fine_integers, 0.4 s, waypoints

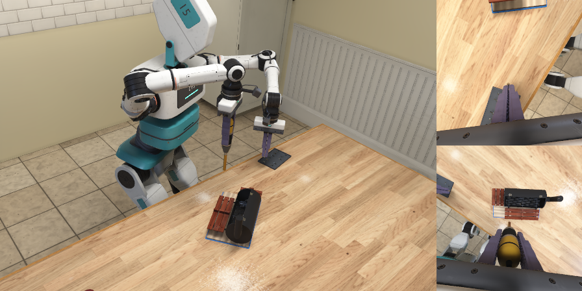R 428 -212 326, 0 -1 -100, 15 -99 1, 36. L 465 118 84, 2 -7 -100, -96 -28 0, 2. Base. Camera 935 -1310 1094, -37 75 -55, 88 48 6
42772,-21206,32567,31253,2310,-57,3608,46542,11771,8359,24821,-18536,880,176,0,0,0

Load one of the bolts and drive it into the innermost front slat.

42406,-5365,30611,31388,437,-79,2603,44650,6171,11020,19855,-19002,5103,47,1,4,4
